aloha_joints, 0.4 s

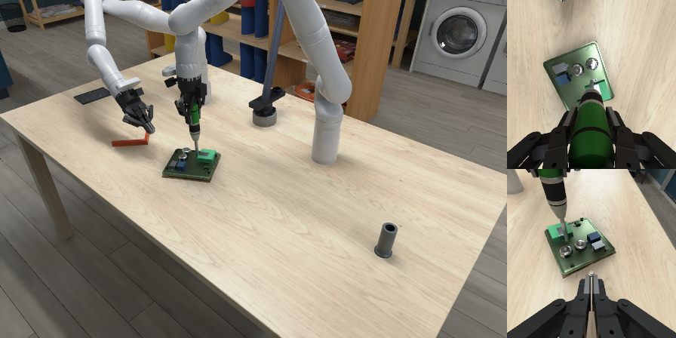R joints -50 65 -63 115 2 28 97, 450 -161 113, 0 80 -60, 100 3 4, 2. L joints 31 28 -22 95 12 59 23, 378 3 191, 0 -1 -100, -98 -18 0, 39. Camera 1103 897 831, -60 -52 -61, -66 75 0
[0.536, 0.491, -0.381, 1.653, 0.203, 1.028, 0.409, 0.46, -0.868, 1.135, -1.091, 2.011, 0.039, 0.497, 1.696, 0.02]

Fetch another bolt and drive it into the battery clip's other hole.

[0.542, 0.486, -0.375, 1.648, 0.199, 1.035, 0.387, 0.35, -0.868, 1.135, -1.092, 2.011, 0.039, 0.497, 1.696, 0.00]
